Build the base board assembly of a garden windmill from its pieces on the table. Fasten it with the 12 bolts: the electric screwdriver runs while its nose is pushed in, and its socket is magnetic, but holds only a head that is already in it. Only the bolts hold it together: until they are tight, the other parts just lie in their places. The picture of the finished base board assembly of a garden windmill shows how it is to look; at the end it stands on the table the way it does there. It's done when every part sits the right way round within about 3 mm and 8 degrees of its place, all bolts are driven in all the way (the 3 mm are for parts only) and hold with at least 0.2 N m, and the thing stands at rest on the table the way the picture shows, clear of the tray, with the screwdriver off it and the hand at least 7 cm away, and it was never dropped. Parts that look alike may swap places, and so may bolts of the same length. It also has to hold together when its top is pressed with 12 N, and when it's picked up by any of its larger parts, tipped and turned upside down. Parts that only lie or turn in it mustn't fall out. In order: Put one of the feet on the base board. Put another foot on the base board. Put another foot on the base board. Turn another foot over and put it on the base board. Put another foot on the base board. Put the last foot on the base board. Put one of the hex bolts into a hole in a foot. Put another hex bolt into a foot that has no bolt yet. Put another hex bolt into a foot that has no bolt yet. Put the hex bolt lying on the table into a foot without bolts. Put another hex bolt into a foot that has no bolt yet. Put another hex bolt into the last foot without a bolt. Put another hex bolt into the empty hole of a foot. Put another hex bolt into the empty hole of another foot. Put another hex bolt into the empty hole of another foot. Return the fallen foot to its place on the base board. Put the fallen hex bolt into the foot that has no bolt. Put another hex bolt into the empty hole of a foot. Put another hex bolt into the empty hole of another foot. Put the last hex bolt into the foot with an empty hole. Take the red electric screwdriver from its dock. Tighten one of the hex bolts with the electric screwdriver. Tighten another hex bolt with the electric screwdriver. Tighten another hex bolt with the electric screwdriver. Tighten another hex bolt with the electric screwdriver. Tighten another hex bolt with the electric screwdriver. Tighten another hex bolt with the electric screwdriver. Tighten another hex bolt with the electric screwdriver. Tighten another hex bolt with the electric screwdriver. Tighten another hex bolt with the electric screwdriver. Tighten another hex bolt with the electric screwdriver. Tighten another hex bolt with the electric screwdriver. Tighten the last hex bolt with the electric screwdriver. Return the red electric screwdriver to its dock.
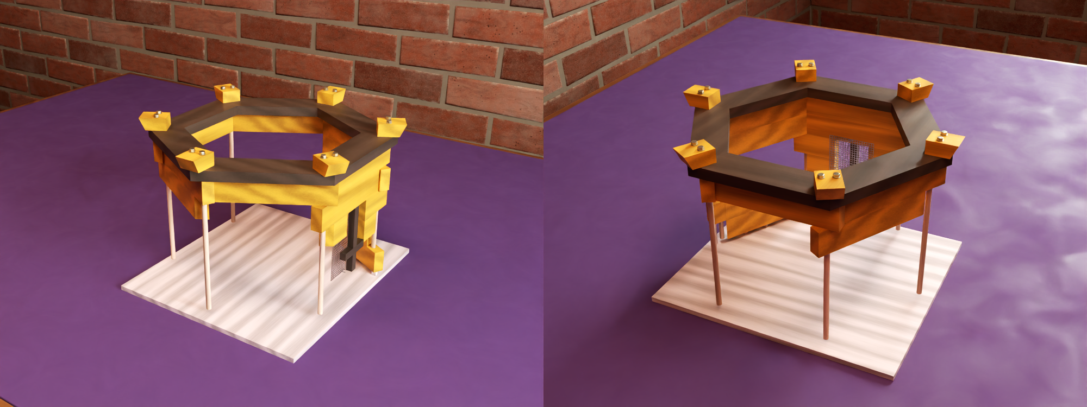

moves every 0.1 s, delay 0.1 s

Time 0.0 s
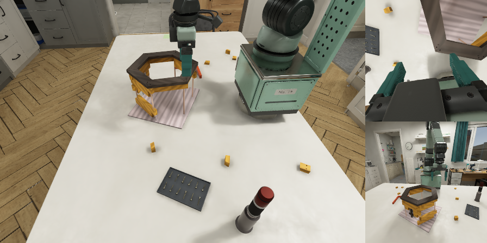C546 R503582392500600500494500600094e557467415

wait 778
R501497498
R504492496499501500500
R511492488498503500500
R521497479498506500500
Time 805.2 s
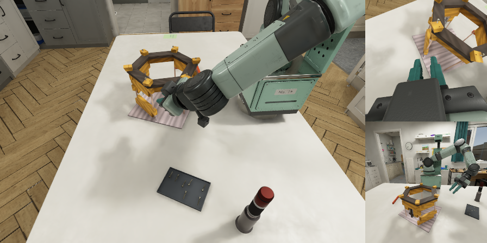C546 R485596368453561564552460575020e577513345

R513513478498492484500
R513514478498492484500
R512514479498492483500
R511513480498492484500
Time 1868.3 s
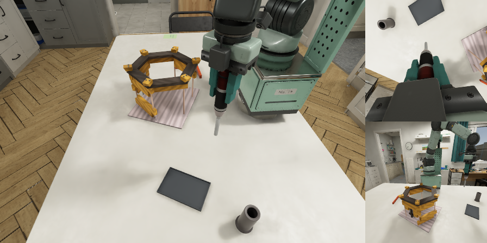C546 R525570331501600500424501565029e554474394

R520515455
R520516456
R521517456499501500500
R521518457
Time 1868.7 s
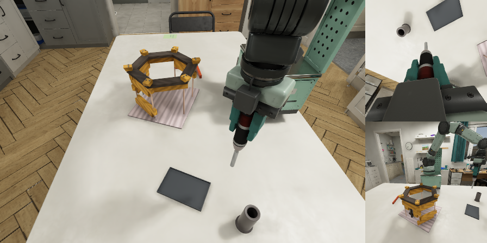C546 R534577311501600500424501565029e553483379

R519520460
R518526464
R513532473500501500500
R506539486
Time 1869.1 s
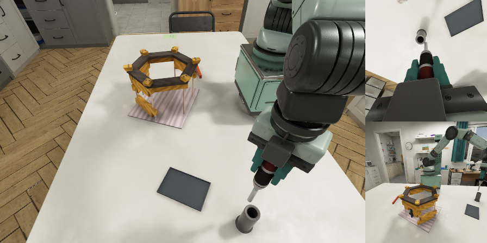C546 R541586296501600500425501566029e553491368

R501540496
R500534501
R500528501
R500524501
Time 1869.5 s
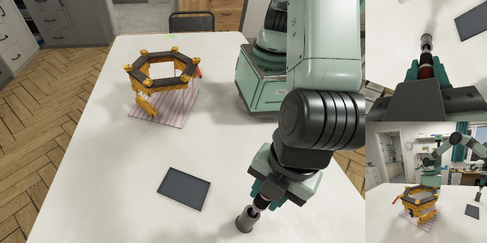C546 R543603292501600500425501567029e552500360

R501519500
R500515500
R499510501
hold
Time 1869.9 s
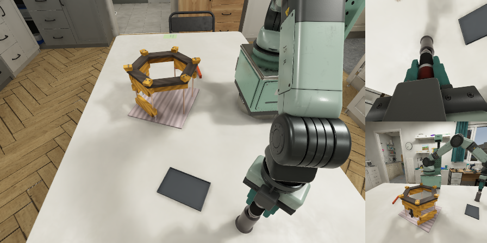C546 R543612292501600500425501567029e552505357

hold
R500500499
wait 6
R500501499499500500527
hold
hold
hold
hold
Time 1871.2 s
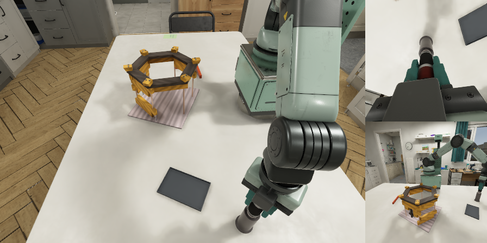C546 R543613292501600500425501567029e551506357

hold
hold
hold
hold
hold
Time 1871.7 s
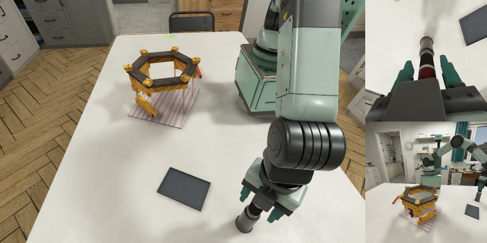C546 R543613292501600499425501567056e551506357

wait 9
R500497500
R500491501
R501484501
R501476500
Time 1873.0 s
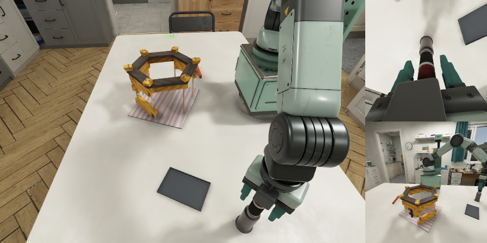C546 R543609292501600499425501567056e552503358

R500469500
R499465499
R500467500
R500473501
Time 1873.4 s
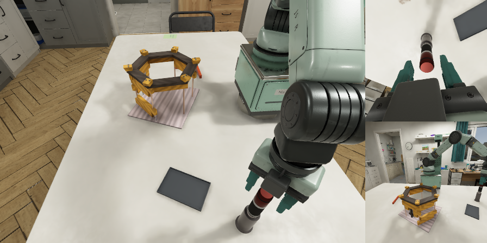C546 R543595292501600499426501567056e553497363

R499480501
R500486500
R500492499
hold
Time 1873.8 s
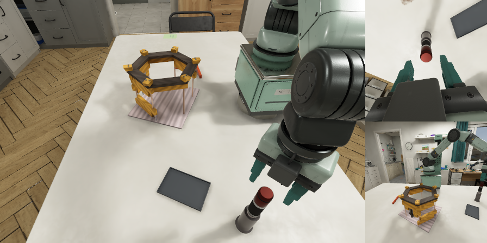C546 R543589292501600499425501567056e554494365

hold
hold
hold
hold
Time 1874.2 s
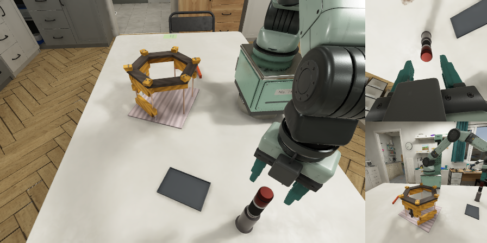C546 R543588292501600499425501567056e554494365

hold
hold
hold
hold
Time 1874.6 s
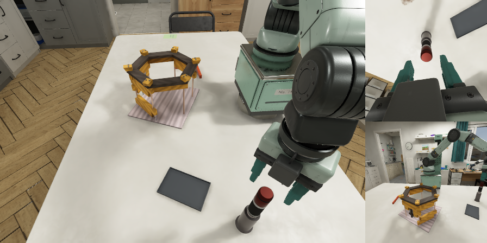C546 R543588292501600499425501567056e554494365

done
